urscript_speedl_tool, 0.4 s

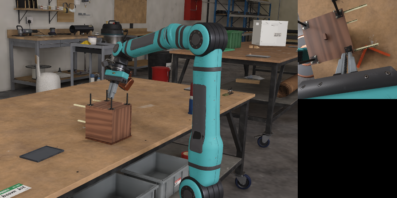R -167 380 1800, -23 92 -33, -81 1 58, 6. Base. Camera 555, 1 21 98, 100 -3 0

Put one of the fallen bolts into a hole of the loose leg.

speedl(in_tool([0.001, -0.005, -0.001, 0.00, 0.00, 0.00]), a=5)
rq_move(255)
set_base([0.000, 0.000, 0.000])
